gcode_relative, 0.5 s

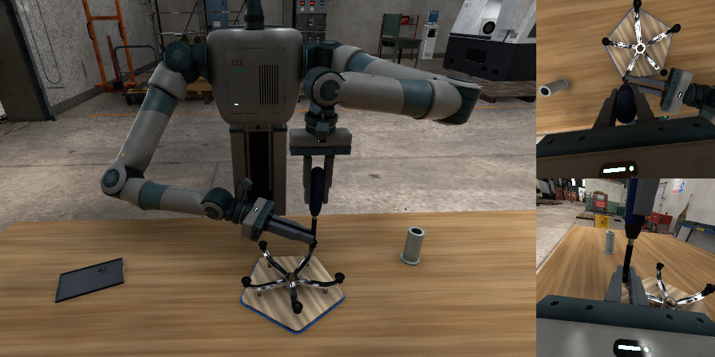R 524 133 78, 30 93 -22, 95 -31 1, 13. L 528 143 197, 1 0 -100, 0 -100 0, 31. Camera 1173 22 586, -89 1 -46, 2 100 -1

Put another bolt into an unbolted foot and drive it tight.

T1 G91 G1 X0.0 Y0.0 Z0.0 A0.0 B0.0 C0.0 S12.4
T2 G91 G1 X-0.2 Y-0.2 Z-0.3 A0.0 B0.0 C0.0 S15.0
